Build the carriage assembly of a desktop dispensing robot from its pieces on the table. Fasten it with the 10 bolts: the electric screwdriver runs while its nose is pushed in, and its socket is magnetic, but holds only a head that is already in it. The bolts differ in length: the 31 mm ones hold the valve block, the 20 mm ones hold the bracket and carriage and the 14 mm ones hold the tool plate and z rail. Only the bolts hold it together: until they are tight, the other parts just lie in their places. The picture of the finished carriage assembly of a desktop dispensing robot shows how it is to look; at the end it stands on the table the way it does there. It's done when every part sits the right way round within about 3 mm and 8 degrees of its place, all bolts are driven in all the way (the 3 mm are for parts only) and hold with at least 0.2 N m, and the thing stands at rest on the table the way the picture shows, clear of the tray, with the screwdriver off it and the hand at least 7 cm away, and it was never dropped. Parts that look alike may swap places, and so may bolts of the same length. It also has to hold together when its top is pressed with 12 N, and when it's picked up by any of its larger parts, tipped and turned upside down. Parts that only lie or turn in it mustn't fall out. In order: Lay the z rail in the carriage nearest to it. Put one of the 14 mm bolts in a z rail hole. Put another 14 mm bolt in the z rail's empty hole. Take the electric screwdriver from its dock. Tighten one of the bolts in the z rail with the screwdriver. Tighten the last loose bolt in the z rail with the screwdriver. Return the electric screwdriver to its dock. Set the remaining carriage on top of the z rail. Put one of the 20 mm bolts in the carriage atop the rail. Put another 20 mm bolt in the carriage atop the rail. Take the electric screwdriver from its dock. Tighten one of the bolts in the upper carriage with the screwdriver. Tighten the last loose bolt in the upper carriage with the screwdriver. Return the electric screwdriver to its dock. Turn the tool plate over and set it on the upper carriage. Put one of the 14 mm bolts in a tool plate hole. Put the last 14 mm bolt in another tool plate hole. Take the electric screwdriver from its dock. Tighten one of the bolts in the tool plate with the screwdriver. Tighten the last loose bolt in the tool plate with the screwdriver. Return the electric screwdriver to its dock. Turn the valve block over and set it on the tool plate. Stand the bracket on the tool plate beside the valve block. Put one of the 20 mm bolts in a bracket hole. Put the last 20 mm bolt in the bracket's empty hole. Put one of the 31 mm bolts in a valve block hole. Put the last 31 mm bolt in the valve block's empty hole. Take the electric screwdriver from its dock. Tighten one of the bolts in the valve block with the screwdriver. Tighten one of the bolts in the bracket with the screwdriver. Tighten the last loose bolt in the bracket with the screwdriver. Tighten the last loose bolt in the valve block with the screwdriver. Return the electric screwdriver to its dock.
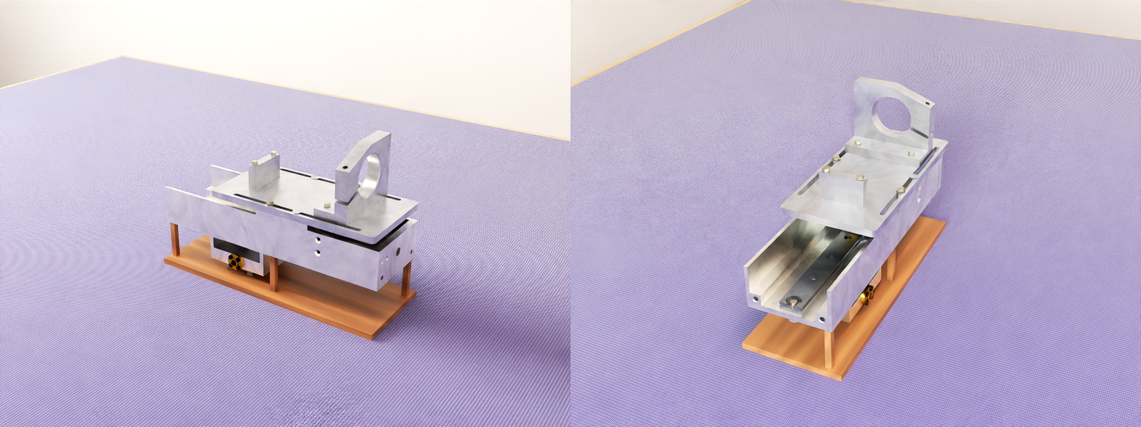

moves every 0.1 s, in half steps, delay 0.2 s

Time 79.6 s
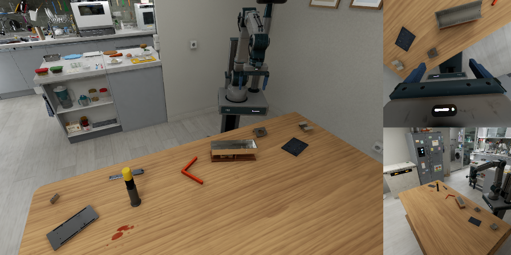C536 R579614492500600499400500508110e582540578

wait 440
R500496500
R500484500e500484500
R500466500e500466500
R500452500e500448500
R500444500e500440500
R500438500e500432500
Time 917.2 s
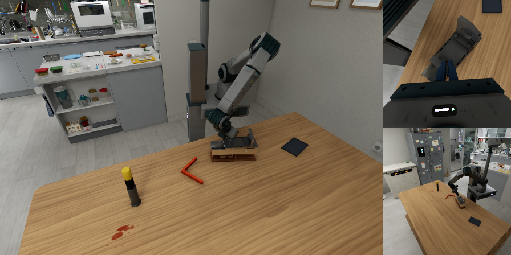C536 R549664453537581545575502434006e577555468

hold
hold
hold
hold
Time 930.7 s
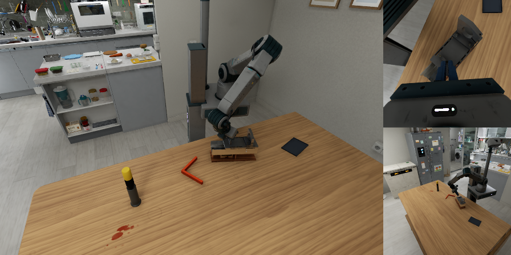C536 R549664453538581545575502434006e580557467

R499502498
R498502499500500500500
hold
R497504503
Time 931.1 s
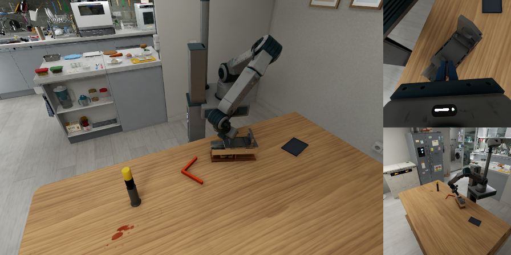C536 R549664452538581545575502434006e580557467

R499504504
R501504504
R503502503
R505502503
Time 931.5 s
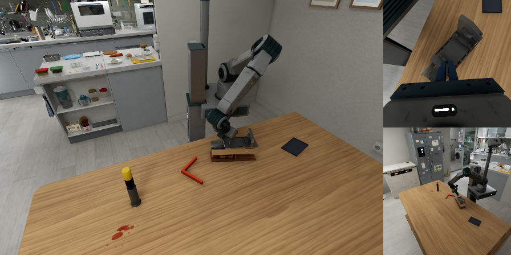C536 R549664453538581545575502434006e579557467

R505502505
R504504501
R503504497
hold
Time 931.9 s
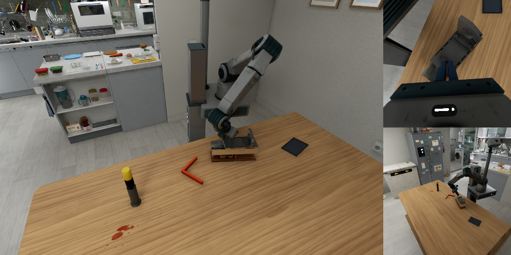C536 R549664453538581545575502434006e580557467

R501502496
R499500498
hold
R500502500
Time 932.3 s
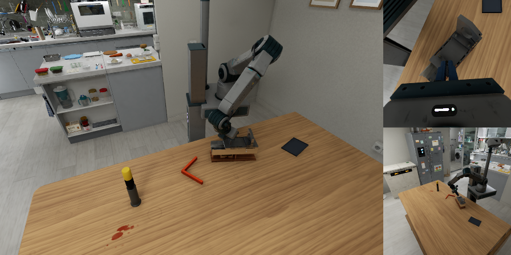C536 R550664452538581545575502434006e580557467

R500504500
R500504500
R500504500
hold
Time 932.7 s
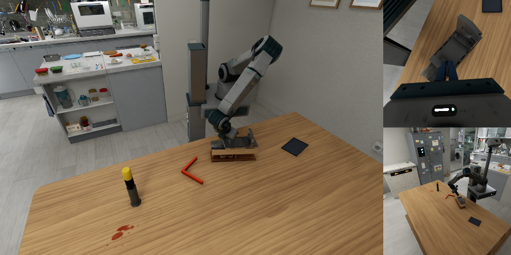C536 R549665452538581545575502434006e580557466

R500502500
R500502500
R500504500
R500504500498500501500
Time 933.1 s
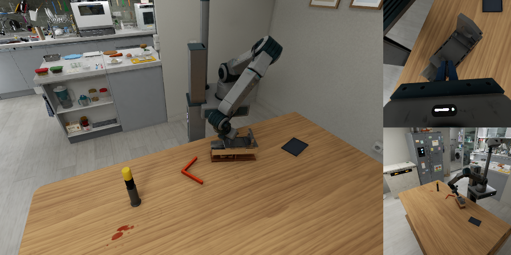C536 R549665452538581545575502434006e580558466

hold
R500502500
hold
R500504500
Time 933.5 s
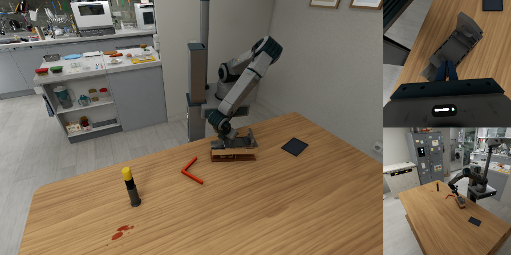C536 R549666452537581545575502434006e580558466

R500504500
hold
R500502500
R500504500
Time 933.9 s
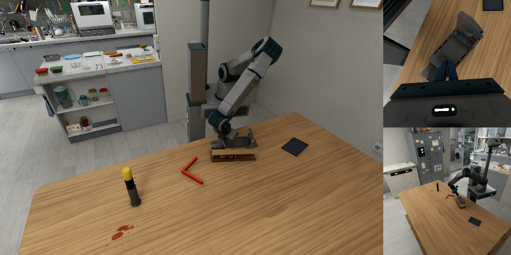C536 R549667452537581545575502434006e580558466

hold
R500504500498500501500
hold
R500502500
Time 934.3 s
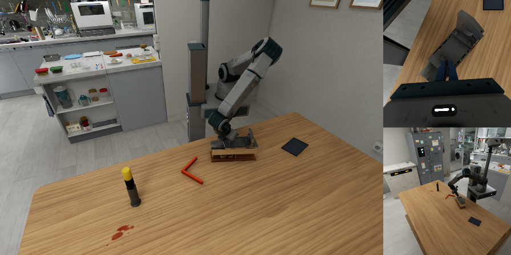C536 R549667452537581545575502434006e580559465

R500502500
R500504500
hold
R500504500
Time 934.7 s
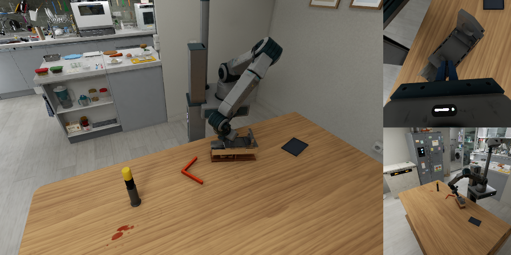C536 R549668452537582544575502434006e580559465

hold
R500504500
hold
R500504500
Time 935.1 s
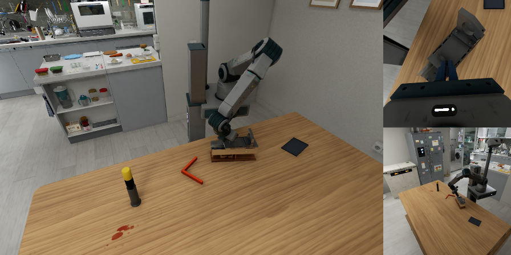C536 R549668452537582544575502434006e580559465

R500504500501500502500
hold
R499502498
R500502500
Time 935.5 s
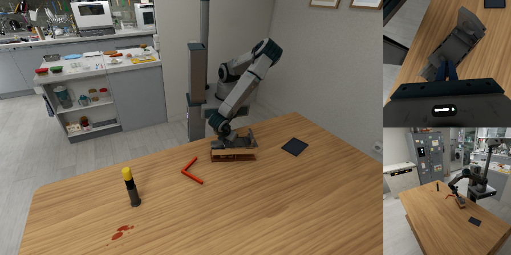C536 R549669452537582545575502434006e580560465

R500504500
hold
R499502498
R499502498
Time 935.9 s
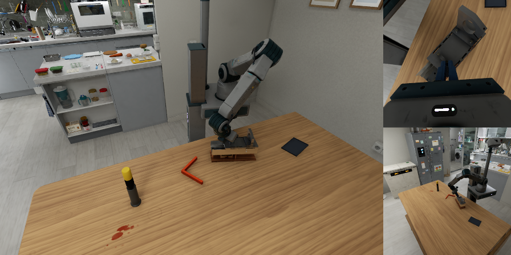C536 R549670453537582545575503434006e580560465

R500504500
hold
R500506500
R500504500
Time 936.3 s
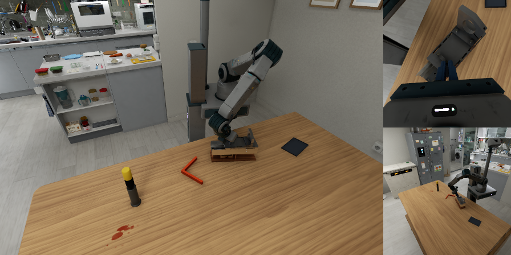C536 R549670452537581545575503434006e580561464

R500504500500500500500
R500502500
R500502500500500500500
hold
R500500500
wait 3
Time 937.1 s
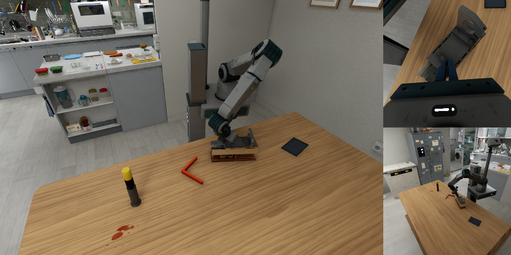C536 R549670452537581545575503434006e580561464

hold
hold
hold
hold
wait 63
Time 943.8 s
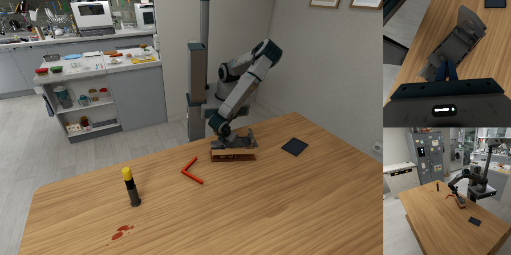C536 R549670452537581545575502434006e580561464

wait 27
R500500500500500500514
R500500500500500500505
hold
hold
R500496500
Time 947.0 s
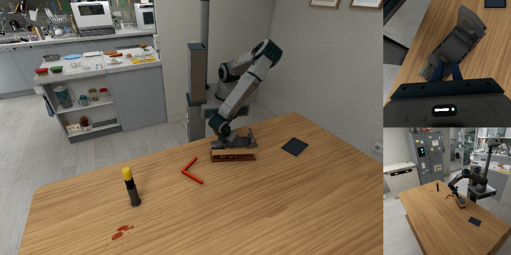C536 R549670452537581545575503434018e580561464

R500488500
R499474496
R497460488
R497454474
